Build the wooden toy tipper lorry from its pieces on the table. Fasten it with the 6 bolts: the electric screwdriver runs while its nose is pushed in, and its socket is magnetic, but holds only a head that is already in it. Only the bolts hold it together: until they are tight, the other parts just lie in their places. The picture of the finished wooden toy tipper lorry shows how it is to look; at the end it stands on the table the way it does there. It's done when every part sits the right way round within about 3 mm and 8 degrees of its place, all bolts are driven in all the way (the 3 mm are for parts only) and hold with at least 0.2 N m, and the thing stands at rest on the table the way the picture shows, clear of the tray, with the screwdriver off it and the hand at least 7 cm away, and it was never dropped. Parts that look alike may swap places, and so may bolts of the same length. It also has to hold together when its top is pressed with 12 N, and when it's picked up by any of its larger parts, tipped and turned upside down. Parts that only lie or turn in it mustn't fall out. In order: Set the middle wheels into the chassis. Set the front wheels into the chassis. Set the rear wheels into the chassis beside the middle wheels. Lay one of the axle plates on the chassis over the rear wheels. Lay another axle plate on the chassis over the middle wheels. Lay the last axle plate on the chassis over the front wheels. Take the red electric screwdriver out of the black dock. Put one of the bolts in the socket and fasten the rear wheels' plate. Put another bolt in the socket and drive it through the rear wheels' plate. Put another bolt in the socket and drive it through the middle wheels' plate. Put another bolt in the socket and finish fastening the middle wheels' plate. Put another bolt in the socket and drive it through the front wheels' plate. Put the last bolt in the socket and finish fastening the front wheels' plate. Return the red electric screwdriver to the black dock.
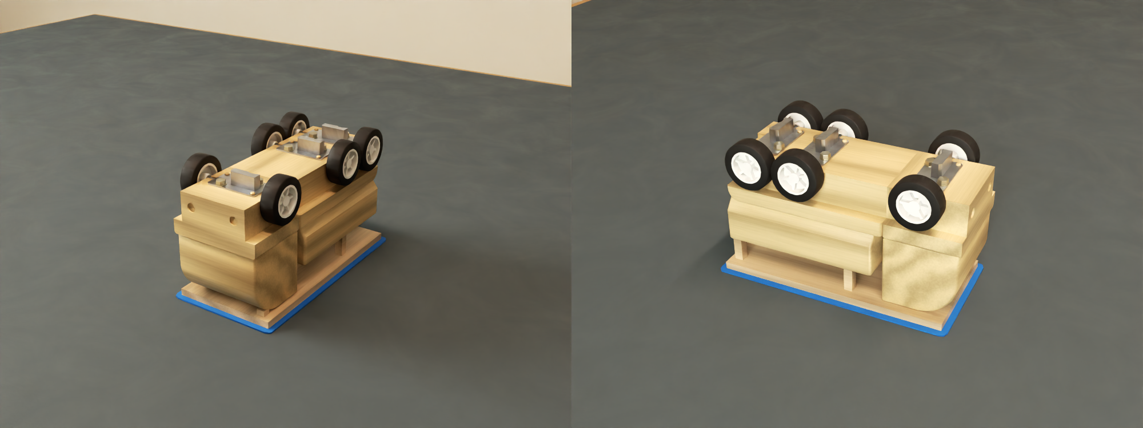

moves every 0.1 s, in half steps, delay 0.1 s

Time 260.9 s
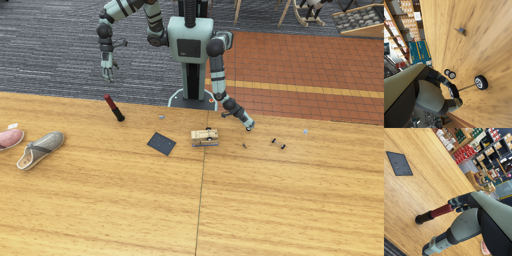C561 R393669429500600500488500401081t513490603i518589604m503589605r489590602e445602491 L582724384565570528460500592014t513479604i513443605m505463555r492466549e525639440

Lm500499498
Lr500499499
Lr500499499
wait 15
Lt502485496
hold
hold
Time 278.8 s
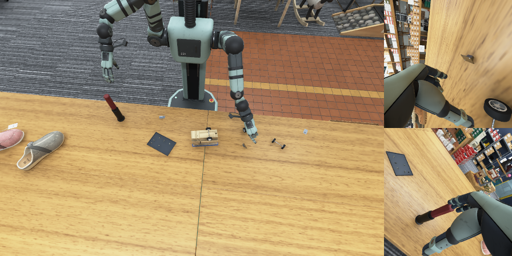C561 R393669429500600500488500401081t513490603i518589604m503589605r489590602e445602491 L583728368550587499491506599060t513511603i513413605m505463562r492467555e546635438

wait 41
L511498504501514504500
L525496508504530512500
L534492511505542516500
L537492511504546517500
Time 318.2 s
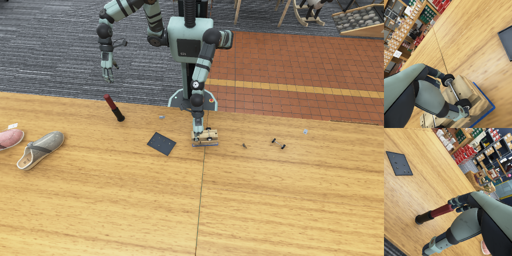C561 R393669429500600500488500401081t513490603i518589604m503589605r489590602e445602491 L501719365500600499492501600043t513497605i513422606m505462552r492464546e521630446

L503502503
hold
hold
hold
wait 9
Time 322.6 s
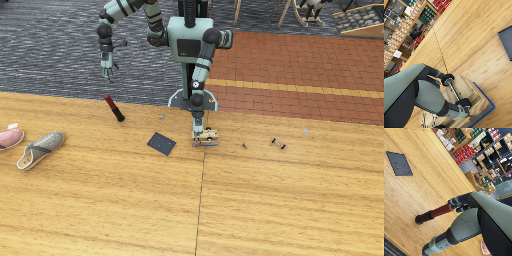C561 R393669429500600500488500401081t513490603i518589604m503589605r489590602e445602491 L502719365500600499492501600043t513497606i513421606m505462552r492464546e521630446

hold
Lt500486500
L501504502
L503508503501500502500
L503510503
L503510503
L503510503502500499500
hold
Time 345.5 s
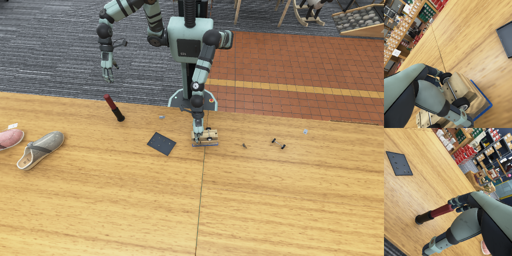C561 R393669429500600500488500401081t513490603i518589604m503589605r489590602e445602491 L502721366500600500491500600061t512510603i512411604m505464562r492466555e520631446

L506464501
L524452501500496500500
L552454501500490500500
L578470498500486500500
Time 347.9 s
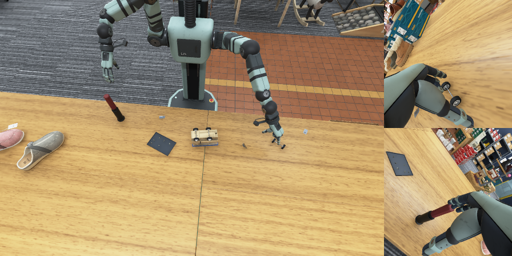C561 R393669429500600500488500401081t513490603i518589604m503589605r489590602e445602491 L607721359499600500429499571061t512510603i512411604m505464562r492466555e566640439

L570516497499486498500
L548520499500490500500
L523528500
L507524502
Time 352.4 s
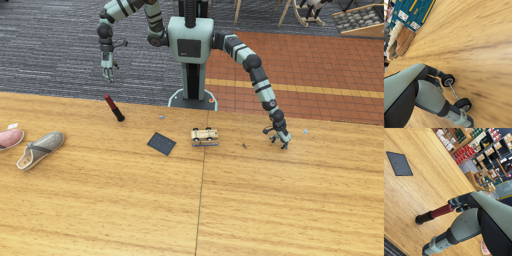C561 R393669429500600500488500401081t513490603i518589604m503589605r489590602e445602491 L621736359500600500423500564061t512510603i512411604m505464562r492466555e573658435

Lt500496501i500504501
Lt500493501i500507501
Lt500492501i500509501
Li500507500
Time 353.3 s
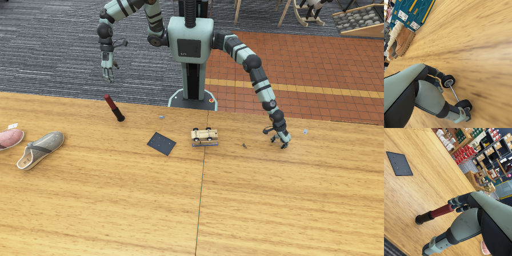C561 R393669429500600500488500401081t513490603i518589604m503589605r489590602e445602491 L621736358500600500423500564046t513502605i512422605m505464562r492466555e573658435

Lt501482500i501518500m500500497r500500498
Li501519500m500500497r500500498
Lr500500498
Lm500500497r500500498
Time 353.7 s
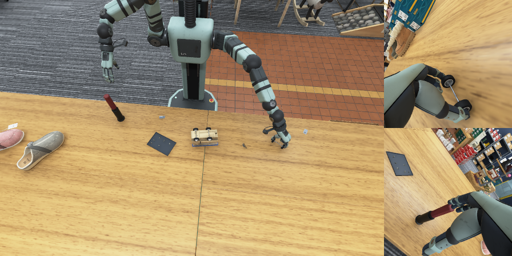C561 R393669429500600500488500401081t513490603i518589604m503589605r489590602e445602491 L621736358500600500423500564044t512500605i512423605m505464558r492466552e573658435

Li501518500r500500498
Lm500500498r500500498
Lm500499498r500499498
hold
Lr500499499
Lm500499499r500499499
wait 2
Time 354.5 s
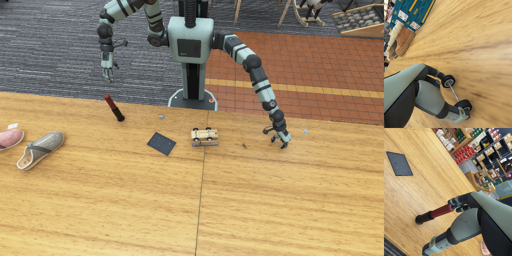C561 R393669429500600500488500401081t513490603i518589604m503589605r489590602e445602491 L621736358500600500423500564045t513500605i512423605m505462553r492464547e573658435

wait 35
L498490504
L497470503
L487450503500502500500
L467440507500508500500
L444444510500514500500
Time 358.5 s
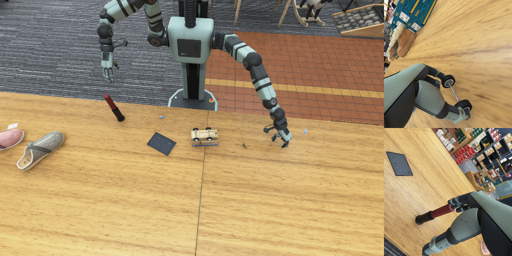C561 R393669429500600500488500401081t513490603i518589604m503589605r489590602e445602491 L620731358500600500424500565045t513500605i512423605m505462553r492464547e573654436

L424458511500518500500
L411470508500520500500
L407476509500522500500
L406478512500524500500
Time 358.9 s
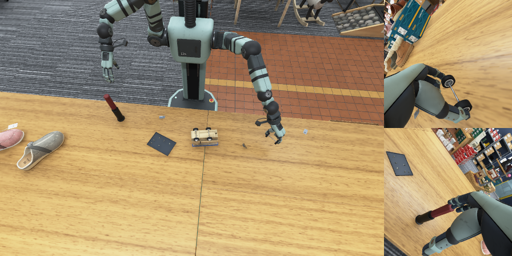C561 R393669429500600500488500401081t513490603i518589604m503589605r489590602e445602491 L605722360500600499433500574045t513500605i512423605m505462553r492464547e567640439

L408478513500522500500
L405478513500522500500
L404478511500524500500
L408478510500524500500
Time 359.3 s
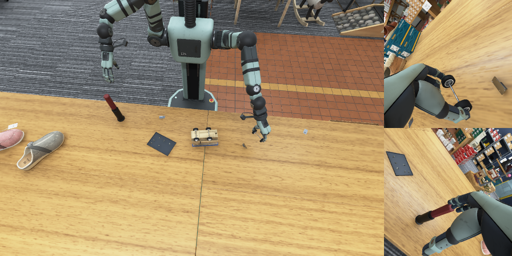C561 R393669429500600500488500401081t513490603i518589604m503589605r489590602e445602491 L585717362500600499446501584045t513500605i512423605m505462553r492464547e559630443

L408478510500522500500
L406478512500522500500
L407478509500524500500t501482501
L408478510500524500500
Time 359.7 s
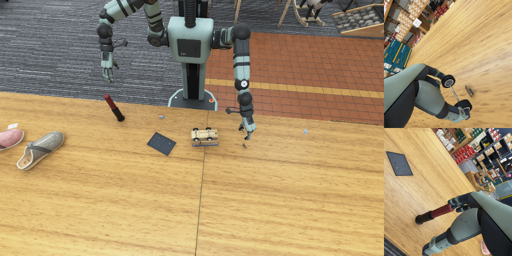C561 R393669429500600500488500401081t513490603i518589604m503589605r489590602e445602491 L564713363500600499461501592045t513500605i512423605m505462553r492464547e551624446

L409480512500522500500
L408484510501522502500
L409490509501522502500t501482500
L415498510500522500500
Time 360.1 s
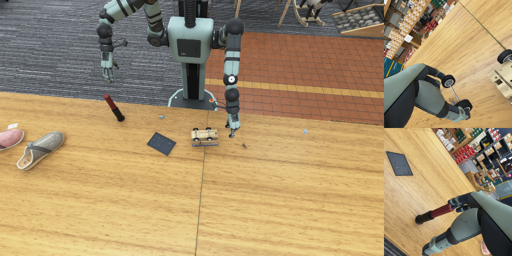C561 R393669429500600500488500401081t513490603i518589604m503589605r489590602e445602491 L544709365500600499478501598045t513500605i512423605m505462553r492464547e544620449

L426506511500518500500
L445516509498514501500
L471526506498508501500
L493528503
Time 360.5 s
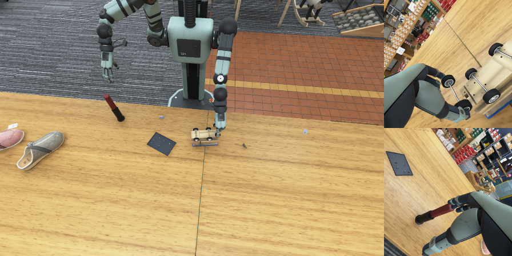C561 R393669429500600500488500401081t513490603i518589604m503589605r489590602e445602491 L528710367500600499491501600045t513500605i512423605m505462553r492464547e538621449

L501518502
hold
hold
hold
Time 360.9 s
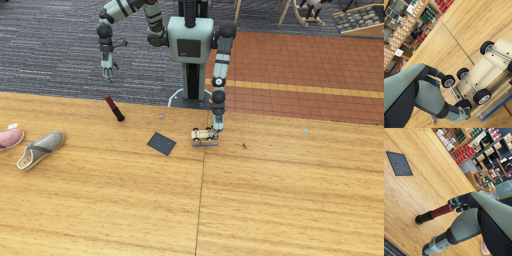C561 R393669429500600500488500401081t513490603i518589604m503589605r489590602e445602491 L527714367500600499493501600045t513500605i512423605m505462553r492464547e537623448

hold
hold
hold
hold
hold
hold
hold
hold
hold
hold
hold
hold
hold
Lt500482500
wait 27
L500500503
L501508502500502500500t501482501
L500516500
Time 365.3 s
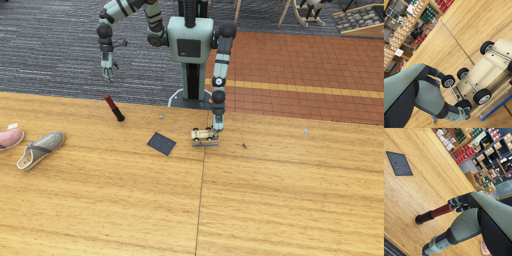C561 R393669429500600500488500401081t513490603i518589604m503589605r489590602e445602491 L527715367500600499493501600045t512500605i512423605m505462553r492464547e537623448

L500518500
L501516502t501481500
hold
Lt501482500
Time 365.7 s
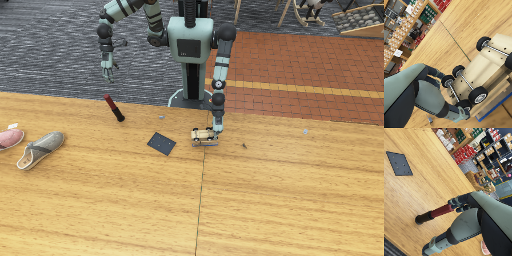C561 R393669429500600500488500401081t513490603i518589604m503589605r489590602e445602491 L527719366500600499493501600045t513500605i512423605m505462553r492464547e537625446

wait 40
Lt500482500
hold
hold
hold
hold
L501500502
L500504500
L500506500499502498500
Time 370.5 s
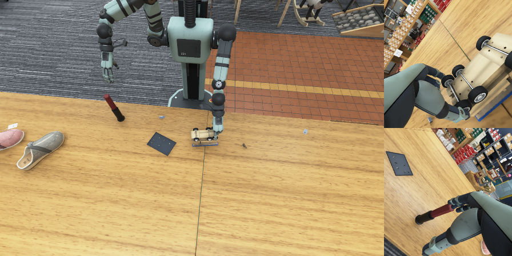C561 R393669429500600500488500401081t513490603i518589604m503589605r489590602e445602491 L527719367500600499493501600045t512500605i512423605m505462553r492464547e537625446

L500506503
L501504504500500500500
L501502502
hold
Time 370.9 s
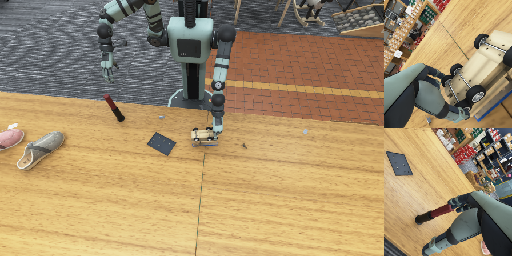C561 R393669429500600500488500401081t513490603i518589604m503589605r489590602e445602491 L527720366500600499494501600045t512500605i512423605m505462553r492464547e537625445

Li501517500
Lt501482501
hold
hold
Lt501481500
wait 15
Lt502482501
hold
Lt502482500
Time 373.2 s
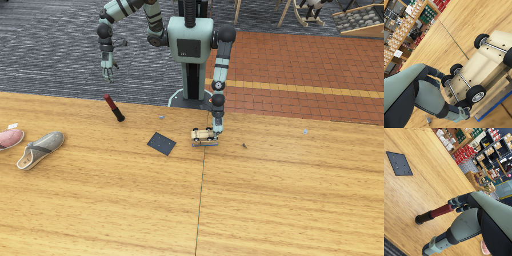C561 R393669429500600500488500401081t513490603i518589604m503589605r489590602e445602491 L527720366500600499494501600045t513500605i512423605m505462553r492464547e537626445

Lt501481500
hold
Lt501482500
hold
hold
hold
hold
hold
hold
hold
hold
hold
Lt500482500
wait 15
Ri499500500m500494500r500499500
Ri497500500m500472495r500483501
Ri496500500m501453477r501456489
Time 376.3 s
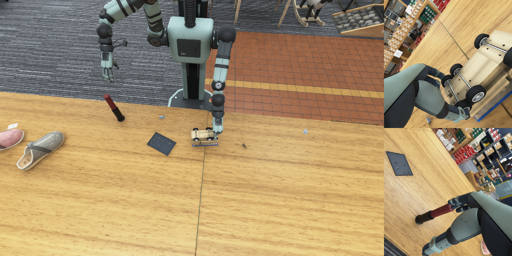C561 R393669429500600500488500401081t513490603i517589604m503585605r489589602e445602491 L527720366500600499494501600045t513500605i512423605m505462553r492464547e537626445

Ri496500500m502458464r502448464
Rm502478467r502466456
Rm501493482r501489467
Rm500497493
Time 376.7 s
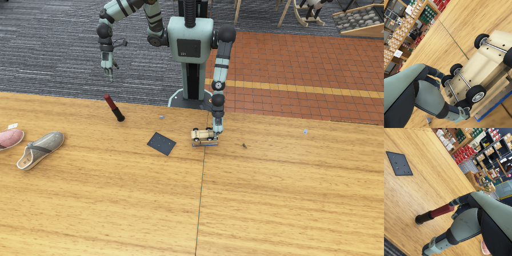C561 R393669429500600500488500401061t513490603i513589604m505538569r491534564e445602491 L527720366500600499494501600045t513500605i512423605m505462553r492464547e537626445

Rm500499495r500500495
hold
Rm500501498
hold
Li501516500
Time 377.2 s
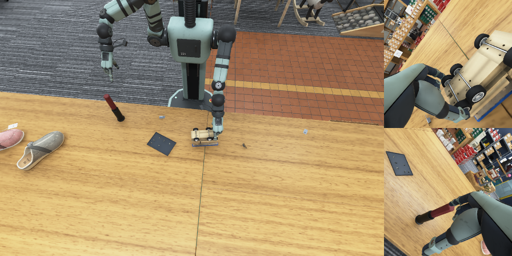C561 R393669429500600500488500401061t513489603i513589604m505537562r491534555e445602491 L527720366500600499494501600046t512500605i512423605m505462553r492464547e537626445

Lt500492501i500508501
Lt500501500i500500501
Li500499500
hold
Lt500501500i500500499
Li500499500
Lt500505500i500494500m500500501r500500501
Lt500508499i500491499m500501504r500501504
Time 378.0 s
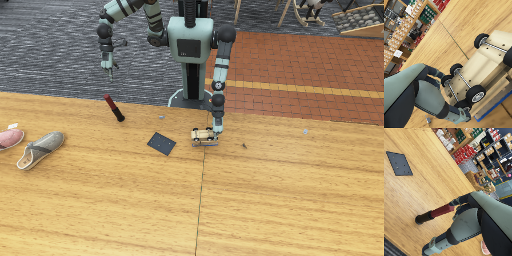C561 R393669429500600500488500401061t513489603i513589604m505537562r491534555e445602491 L527720366500600499494501600050t512503605i512420605m505462553r492464547e537626445

Li500493499m500502506r500502505
Li501496499m500501506r500502505
Lm500500505r500501504
Lr500500503
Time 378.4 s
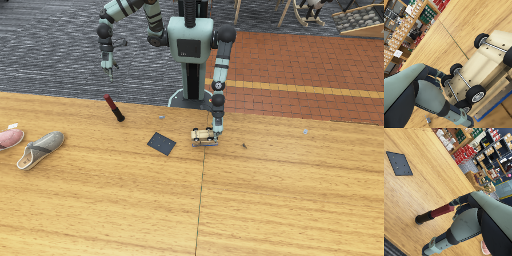C561 R393669429500600500488500401061t513489603i513589604m505537562r491534555e445602491 L527720366500600499494501600060t512510603i513412604m505463559r492466553e537626445

Lm500500502
Ri500497501
R509508498t500504501i500492501 L500486503m500500501
R522522492500498500500t500507501i500489501 L500466503
R537538485500496500500t500510501i500489500 L500448503
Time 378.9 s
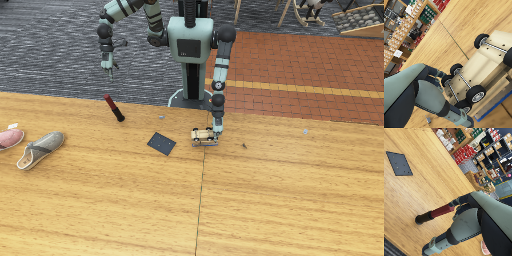C561 R393670429500600500488500401058t513490604i513585605m505537562r491534555e446602491 L527719366500600499494501600061t512510603i513411604m505463562r492466555e537625445

R552552481500496500500t500510500i500490500 L503440503
R559560478500494500500t500510500i500490500 L503444503503500500500
R562564475500494500500t500510500i500489500 L503454500
R562566475500494500500t500511500i500489500 L501468502
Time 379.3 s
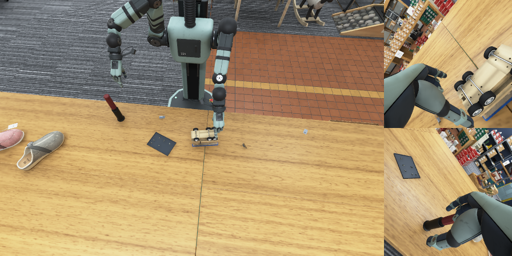C561 R403680425500600500492500400038t513503604i513571605m505537562r491534555e451604486 L527708367500600499494501600061t512511603i513411604m505463562r492466555e537620450

R561566476500494500500t500511500i500489500e515514477
R561566476499494498500t500510500i500489500e495502491
R562564478497494500500t500509500i500496500e484500493
R562564478498494501500t500510500i500495500e479502486
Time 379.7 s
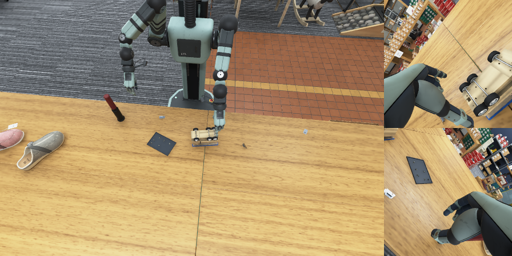C561 R417695419500600501496501400019t513516605i513557605m505537562r491534555e454607481 L527704367500600500494500600061t512511603i513411604m505463562r492466555e538618452

R559564478500494500500t500502499i500495499e474506477
R561564476500494500500t501514496i503481494m500500498r500500498e470512470
R559564475t503527489i506471486m500500497e475520463
R558564476498496501500t504533483i507469480r500500497e480528457
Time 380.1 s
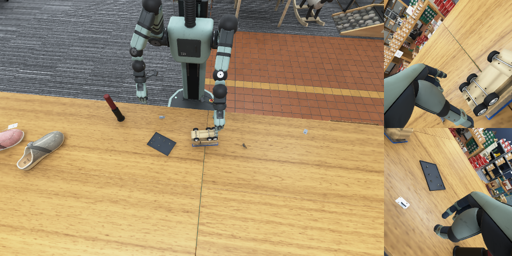C561 R430709414500600501501501400005t513525603i514548604m505537562r491534555e449608477 L527704367500600500494500600061t512511603i513411604m505463562r492466555e538618452

R559564478500494500500t503526486i504480486m500500497e486534452
R553558480500494500500t504522490i503485491r500500498e486534452
R545552482t502493504i497515506m500500502r500500503
R528546490497498500500m500500504
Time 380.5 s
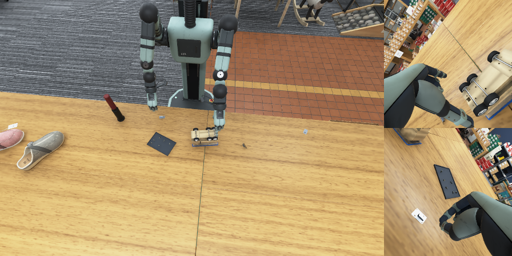C561 R442723409500600501505501400000t509534601i516537600m505537558r491534552e446614468 L527704367500600500494500600061t512511603i513411604m505463562r492466555e538618452

R514540499m500499503
R504526502500498500500i499505501m500500502
R501510502
R498502501
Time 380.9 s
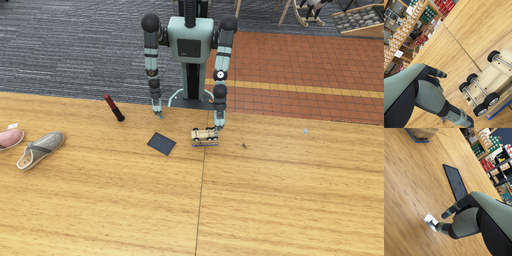C561 R446732407500600500506500400004t512527605i513551606m505536562r491534555e447620462 L527704367500600500494500600061t512511603i513411604m505463562r492466555e538618452

hold
hold
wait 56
R501508502
R501522502499502498500
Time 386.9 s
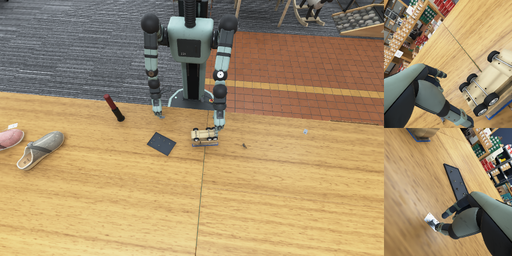C561 R446732407500600500506500400005t512527605i513552606m505537562r491534555e447621461 L527704367500600500494500600061t512511603i513411604m505463562r492466555e538618452

R500528500
R498524501
R500514503
R500504503
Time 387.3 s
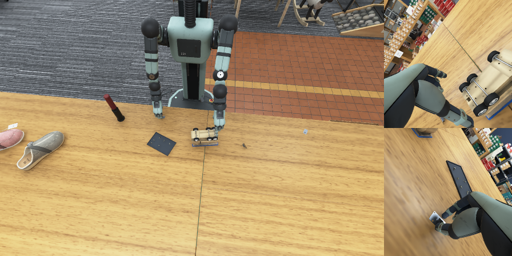C561 R446737407500600500505500400005t512526605i513552606m505537563r491534555e447624458 L527704367500600500494500600061t512511603i513411604m505463562r492466555e538618452

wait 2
Rt501500499
hold
Ri500501500
hold
